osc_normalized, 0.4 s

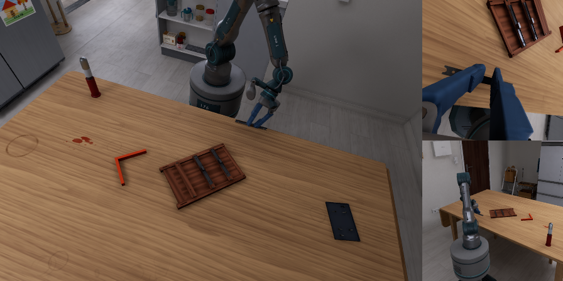R 396 270 94, 51 -25 -82, 3 -95 31, 16. Base. Camera 1164 267 887, -60 -13 -79, -32 94 9

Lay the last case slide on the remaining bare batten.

[-0.001, 0.006, -0.001, 0.000, 0.000, 0.000, 0.75, 0.000, 0.000, 0.000]
